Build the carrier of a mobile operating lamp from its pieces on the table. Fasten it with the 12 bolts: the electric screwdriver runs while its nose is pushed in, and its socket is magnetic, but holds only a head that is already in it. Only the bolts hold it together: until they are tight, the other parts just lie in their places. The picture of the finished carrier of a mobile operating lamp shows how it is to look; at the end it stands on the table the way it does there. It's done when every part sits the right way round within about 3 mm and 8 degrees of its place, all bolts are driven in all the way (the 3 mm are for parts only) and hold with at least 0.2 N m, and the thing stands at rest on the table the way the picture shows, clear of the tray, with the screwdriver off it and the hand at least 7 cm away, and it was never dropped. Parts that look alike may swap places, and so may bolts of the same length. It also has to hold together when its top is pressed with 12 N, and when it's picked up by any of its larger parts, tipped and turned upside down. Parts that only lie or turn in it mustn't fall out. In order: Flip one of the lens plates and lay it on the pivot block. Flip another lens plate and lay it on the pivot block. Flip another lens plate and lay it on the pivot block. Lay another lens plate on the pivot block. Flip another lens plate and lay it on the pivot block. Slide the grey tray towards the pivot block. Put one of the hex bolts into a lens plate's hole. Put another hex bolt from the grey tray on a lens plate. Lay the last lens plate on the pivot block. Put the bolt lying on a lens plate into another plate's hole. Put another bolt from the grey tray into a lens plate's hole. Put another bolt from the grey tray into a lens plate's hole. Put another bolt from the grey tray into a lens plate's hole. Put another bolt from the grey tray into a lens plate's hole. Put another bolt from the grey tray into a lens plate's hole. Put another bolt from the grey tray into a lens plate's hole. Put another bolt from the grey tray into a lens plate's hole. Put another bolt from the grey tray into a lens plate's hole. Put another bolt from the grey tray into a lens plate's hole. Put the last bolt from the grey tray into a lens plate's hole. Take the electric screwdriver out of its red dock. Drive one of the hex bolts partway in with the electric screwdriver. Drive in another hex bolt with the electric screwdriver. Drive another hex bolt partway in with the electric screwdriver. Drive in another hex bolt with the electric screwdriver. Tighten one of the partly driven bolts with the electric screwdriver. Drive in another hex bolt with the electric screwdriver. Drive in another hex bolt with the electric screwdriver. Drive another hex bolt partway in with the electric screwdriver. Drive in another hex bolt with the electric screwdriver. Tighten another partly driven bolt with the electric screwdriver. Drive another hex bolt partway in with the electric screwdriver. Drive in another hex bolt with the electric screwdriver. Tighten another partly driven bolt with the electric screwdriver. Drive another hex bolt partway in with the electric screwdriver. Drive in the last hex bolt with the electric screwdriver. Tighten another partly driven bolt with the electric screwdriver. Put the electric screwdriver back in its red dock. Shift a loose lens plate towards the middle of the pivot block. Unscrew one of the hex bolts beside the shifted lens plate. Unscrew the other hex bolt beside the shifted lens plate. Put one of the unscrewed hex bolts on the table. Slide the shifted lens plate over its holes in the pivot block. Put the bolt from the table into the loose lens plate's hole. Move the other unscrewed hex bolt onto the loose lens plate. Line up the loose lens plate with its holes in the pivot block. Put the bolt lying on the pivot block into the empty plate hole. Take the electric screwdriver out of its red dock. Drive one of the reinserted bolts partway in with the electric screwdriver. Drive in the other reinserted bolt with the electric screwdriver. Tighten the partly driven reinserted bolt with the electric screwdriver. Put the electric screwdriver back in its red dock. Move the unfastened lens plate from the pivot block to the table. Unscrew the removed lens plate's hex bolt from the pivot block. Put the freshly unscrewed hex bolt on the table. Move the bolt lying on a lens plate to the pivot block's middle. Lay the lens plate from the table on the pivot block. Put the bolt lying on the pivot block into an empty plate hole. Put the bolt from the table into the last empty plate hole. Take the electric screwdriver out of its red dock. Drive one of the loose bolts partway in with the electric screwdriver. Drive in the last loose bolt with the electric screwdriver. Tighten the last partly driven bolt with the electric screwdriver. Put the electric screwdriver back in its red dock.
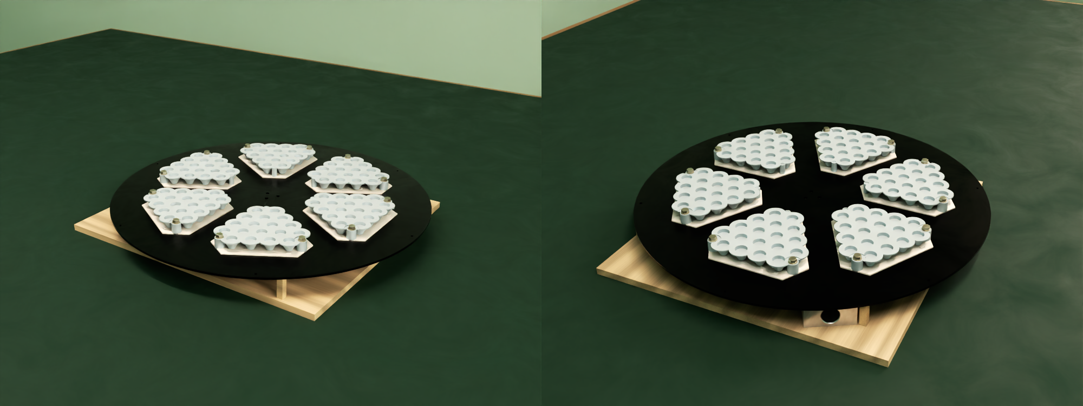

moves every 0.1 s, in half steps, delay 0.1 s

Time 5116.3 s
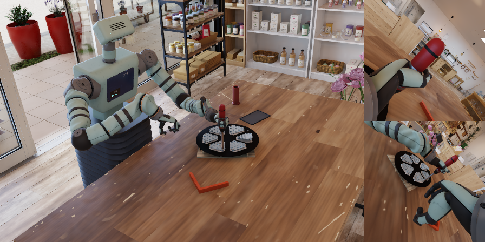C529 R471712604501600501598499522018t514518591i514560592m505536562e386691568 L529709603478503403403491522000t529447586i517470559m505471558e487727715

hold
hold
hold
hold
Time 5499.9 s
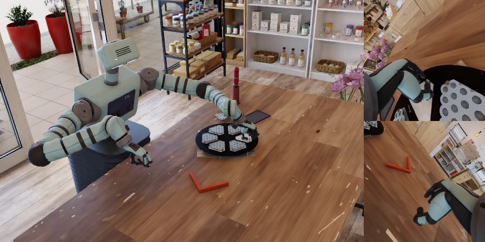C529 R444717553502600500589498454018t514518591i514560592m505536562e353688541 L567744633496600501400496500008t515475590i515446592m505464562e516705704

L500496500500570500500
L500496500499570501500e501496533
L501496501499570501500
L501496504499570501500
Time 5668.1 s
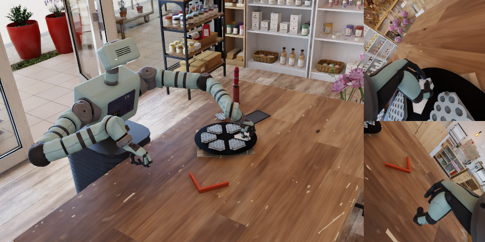C529 R444717553502600500589498454018t514518591i514560592m505536562e353688541 L565744638497600499418497443006t515474590i516447592m506464557e517691694

Lm500500505
hold
hold
Lm500500501
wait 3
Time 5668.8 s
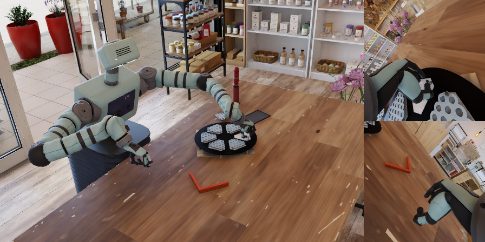C529 R444717553502600500589498454018t514518591i514560592m505536562e353688541 L565744639497600499418497443007t515475590i515446592m505464562e517691694

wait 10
L497496503500508500500
L499496501500522500500
L500496503500540500500
L501496501500558500500
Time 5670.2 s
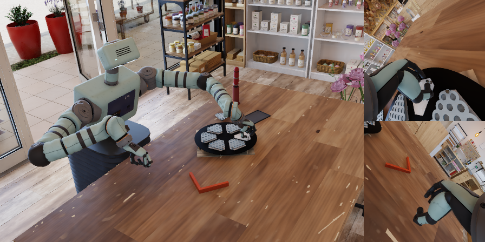C529 R444717553502600500589498454018t514518591i514560592m505536562e353688541 L566743638497600500409497458007t515475590i515446592m505464562e518691698

L501498501499568501500
L501498501499570501500
L500496500497572500500
L500494500497572500500e498500547
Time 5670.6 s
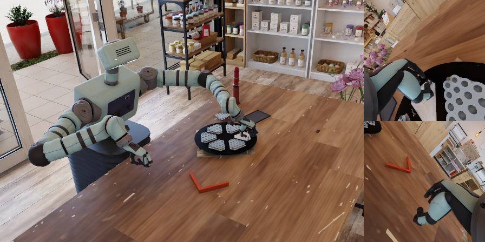C529 R444717553502600500589498454018t514518591i514560592m505536562e353688541 L567744638497600501401497510007t515475590i515446592m505464562e518693711

L499496501500572500500
L500496503500572500500
L500496500499572501500
L500496500499572501500
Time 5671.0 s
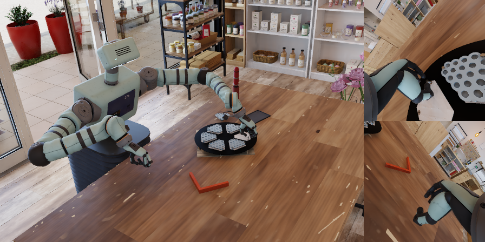C529 R444717553502600500589498454018t514518591i514560592m505536562e353688541 L567743636498600504421496561007t515475590i515446592m505464562e518693718

L500496500499570501500
L500498500499570501500
L499498499499572501500
L497496497497572500500
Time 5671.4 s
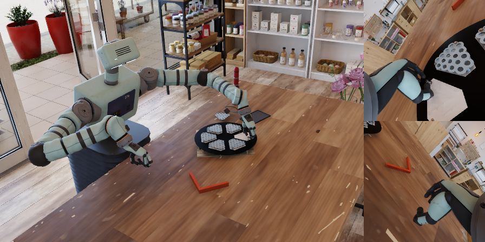C529 R444717553502600500589498454018t514518591i514560592m505536562e353688541 L567743635499600504465496594007t515475590i515446592m505464562e517696717

L497496500497564500500
L497498500500548500500
L497498500500530500500
hold
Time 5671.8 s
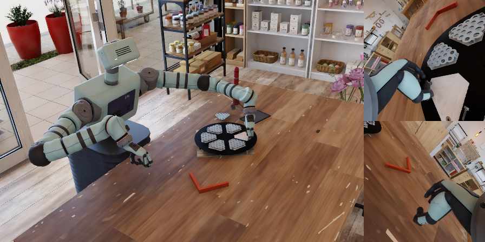C529 R444717553502600500589498454018t514518591i514560592m505536562e353688541 L566744634500600503502497600007t515475590i515446592m505464562e517700710

L497496503501502499500
hold
hold
hold
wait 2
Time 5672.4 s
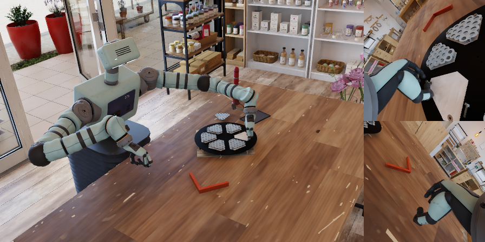C529 R444717553502600500589498454018t514518591i514560592m505536562e353688541 L566744634501600504503496600007t515475590i515446592m505464562e517699710

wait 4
Lt500497500i500503500
L499496501t500496500i500505500
Li500505500
L499496501i500505500
Li501505500
Lt500498500i501505500
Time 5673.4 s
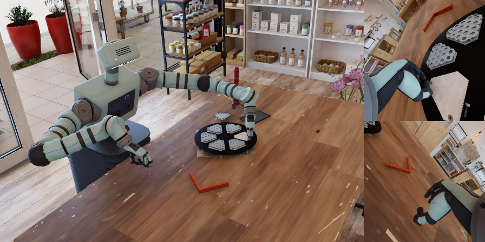C529 R444717553502600500589498454018t514518591i514560592m505536562e353688541 L567743634501600504503496600001t515471590i515452592m506464562e517699710

Lt500497500i501505499
Lt500497500
Lt500496500i499500500
Lt500500499i500501499
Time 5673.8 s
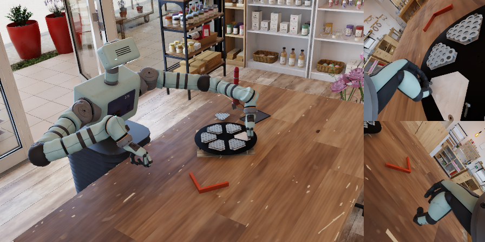C529 R444717553502600500589498454018t514518591i514560592m505536562e353688541 L567743634501600504503496600000t515469591i516455592m506464562e517699710

Lt500498498i500504498m500500499
Lt501497498m500500497
Li501505498
Lm500500497
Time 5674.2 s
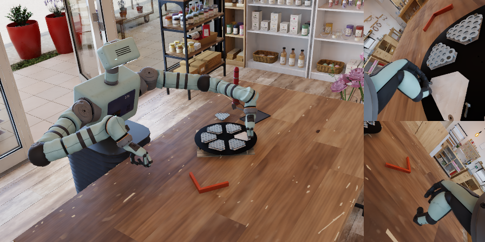C529 R444717553502600500589498454018t514518591i514560592m505536562e353688541 L567743634501600504503496600000t515469590i516455592m506464560e517699710

Lm500500497
hold
L496500501m500500497
hold
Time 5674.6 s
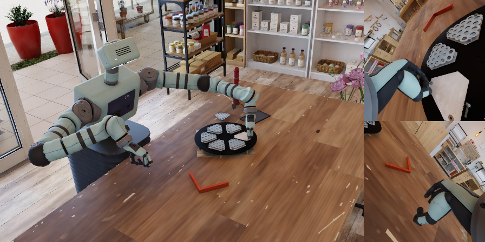C529 R444717553502600500589498454018t514518591i514560592m505536562e353688541 L567743634501600504503496600000t515469590i516456592m506464557e517699710

L499500501500498500500m500500498
L499498501500488500500m500499498
L497498503500476500500t500496498
L499498504500462500500
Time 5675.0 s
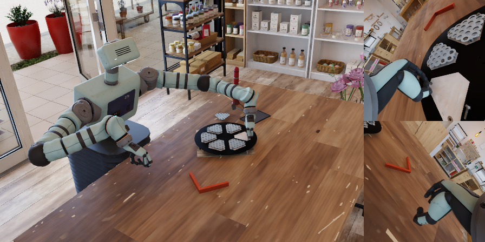C529 R444717553502600500589498454018t514518591i514560592m505536562e353688541 L567744634500600504496496600000t515469591i516456592m506463554e517699712

L499498504500452500500
L499498504499450499500
L499498504499448499500e503478517
L497498503500448500500
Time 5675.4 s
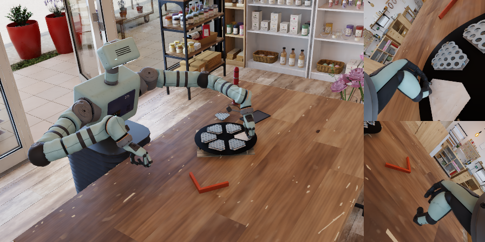C529 R444717553502600500589498454018t514518591i514560592m505536562e353688541 L567744635500600504461496592000t514469590i516456592m506463554e517695718

L499496504500448500500
L499498504500448500500
L497498503500448500500
L497498503500448500500
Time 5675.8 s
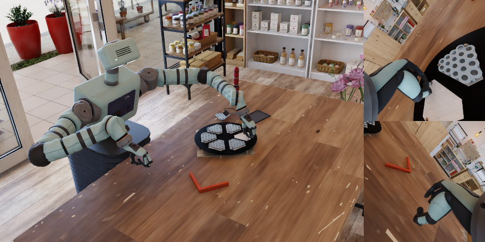C529 R444717553502600500589498454018t514518591i514560592m505536562e353688541 L567744636498600503428496570000t514469590i516456592m506463554e518692719

L497498503499448499500
L497498503499448499500t501496498
L497498503500448500500
L496498501501448501500
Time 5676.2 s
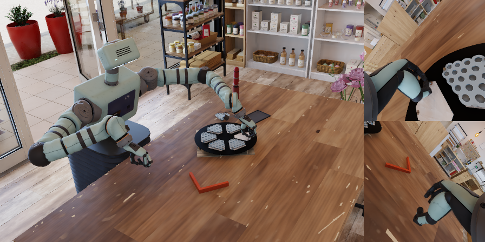C529 R444717553502600500589498454018t514518591i514560592m505536562e353688541 L567743637497600501407497536000t514469590i516456592m506463554e518691715

L496498501501448499500
L496498501501448499500
L496498501500446500500
L494498500500448500500
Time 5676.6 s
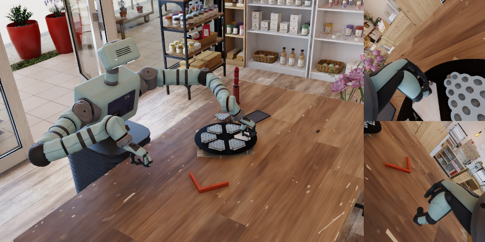C529 R444717553502600500589498454018t514518591i514560592m505536562e353688541 L567743638497600500400497497000t514469590i516456592m506463554e519691707

L496498499501448501500
L497498500501448501500
L497498500501450499500e494494445
L496498499501460499500
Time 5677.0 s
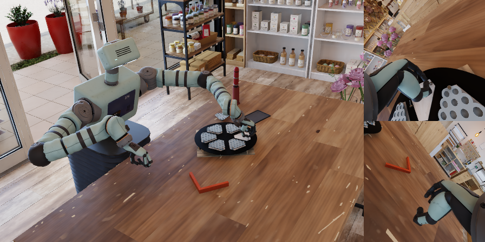C529 R444717553502600500589498454018t514518591i514560592m505536562e353688541 L566744638497600499409497458000t514469590i516456592m506463554e518690697

L496498499500472500500
L496498501501486501500
hold
hold
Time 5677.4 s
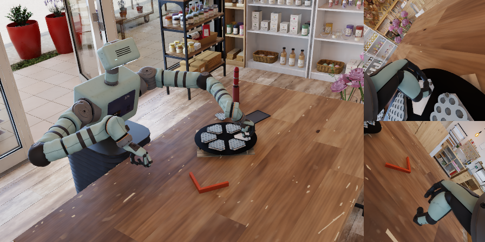C529 R444717553502600500589498454018t514518591i514560592m505536562e353688541 L565743639497600499418497443000t514469590i516456592m506463554e517690693

hold
L497498500
hold
hold
Lt501498499i501503499
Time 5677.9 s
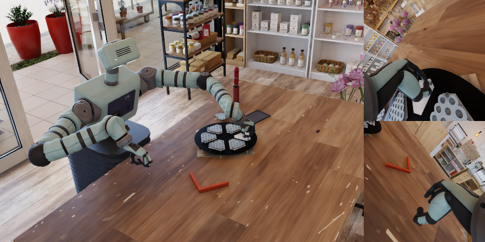C529 R444717553502600500589498454018t514518591i514560592m505536562e353688541 L566743638497600499418497443000t514469590i516456592m506463554e517690693

Lt500499500i500501500
Lt500501500i500499500
Lt500502500i500498500
Lt500503500i500497500
Lt500504500i499497500
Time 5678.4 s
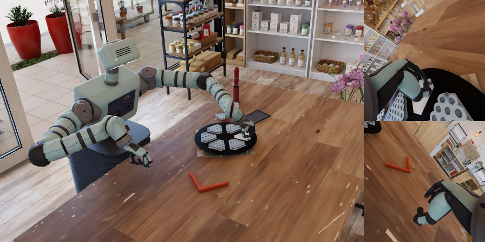C529 R444717553502600500589498454018t514518591i514560592m505536562e353688541 L565744638497600499418497443000t514470590i516454592m506463554e517690693

Lt500506501i499491500m500501502
Lt500504500m500500505
Lt500502500i499495500m500501506
Lm500500505
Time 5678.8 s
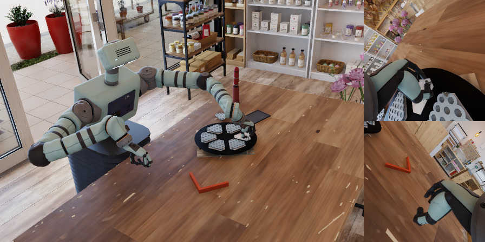C529 R444717553502600500589498454018t514518591i514560592m505536562e353688541 L565744638497600499418497443008t514475591i515446592m506463557e517690693

Lm500500504
hold
hold
hold
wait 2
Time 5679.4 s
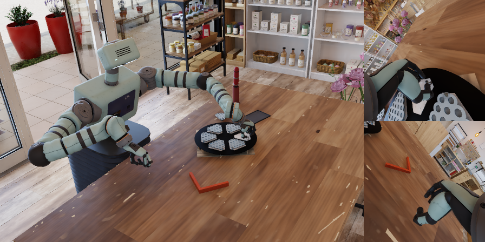C529 R444717553502600500589498454018t514518591i514560592m505536562e353688541 L565744638497600499418497443008t514475591i515446592m506463562e517690693

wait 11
L499496501499510499500
L500496503499526499500
L499496504500546500500
L500496503500562500500
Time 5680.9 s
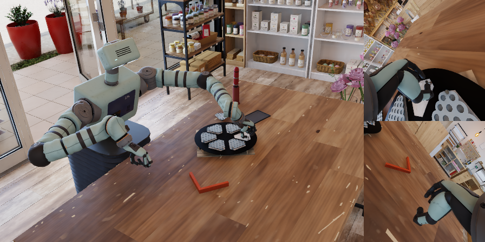C529 R444717553502600500589498454018t514518591i514560592m505536562e353688541 L566743638497600500408497461008t514475591i515446592m506463562e518690699

L500496503499570501500
L500498503499572501500
L499498501500572500500
L500496500500572500500
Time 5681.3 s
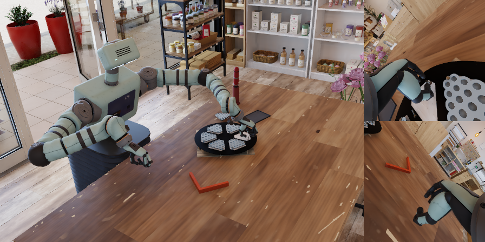C529 R444717553502600500589498454018t514518591i514560592m505536562e353688541 L566744637497600502401497514008t514475591i514446592m506463562e518691711

L501496501499572501500
L500496503499572501500
L499498501497572500500
L499498499497572500500
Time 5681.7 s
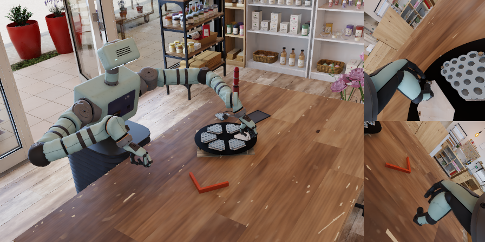C529 R444717553502600500589498454018t514518591i514560592m505536562e353688541 L567744636498600504424496565008t514475591i515446592m506463562e518693719

L501496499499572501500
L501496499499572501500
L499496499499572501500
L497498500500572500500
